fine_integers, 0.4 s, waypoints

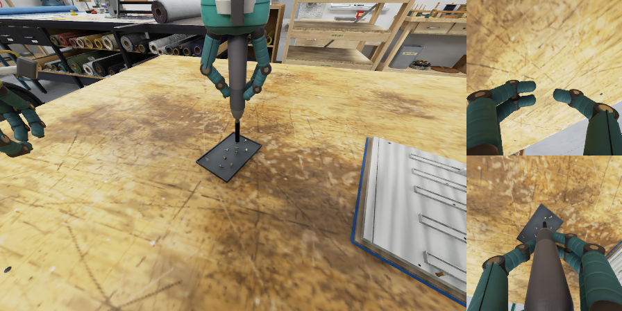R 471 92 157, 9 0 -100, 31 -95 3, 21, tips 0 -19 143, 12 20 146, -12 19 146. L 300 436 88, -2 1 -100, -66 -75 1, 23, tips 0 21 130, 12 -19 130, -12 -19 130. Base. Head 15 45. Camera 187 21 276, 68 18 -71, 26 -97 0
47119,9186,15686,30820,4863,1411,2110,0,-1865,14344,1151,1980,14554,-1152,1930,14572,29980,43559,8812,29375,-11083,-404,2332,0,2113,12973,1152,-1928,13034,-1151,-1930,13044,0,0,0,2632,7862

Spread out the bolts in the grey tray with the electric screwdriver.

42031,8851,15686,30813,4863,1394,676,0,423,13251,1152,-97,13745,-1151,234,13963,29914,43464,8900,29436,-11016,-333,2303,0,2113,12968,1152,-1855,12969,-1151,-1941,13036,-12,-11,0,2607,7854
